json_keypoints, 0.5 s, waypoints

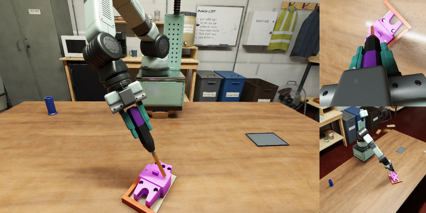R 508 -79 954, 26 43 -86, 39 -86 -31, 32. Camera 877 -56 1187, -91 6 -41, 5 100 3
{"arm": {"points": [476.8, -131.2, 1057.4, 497.9, -56.8, 962.0, 518.4, -101.9, 945.6]}}

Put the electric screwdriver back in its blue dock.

{"arm": {"points": [442.7, -162.9, 1102.7, 469.8, -102.9, 1001.9, 477.7, -120.3, 995.7]}}
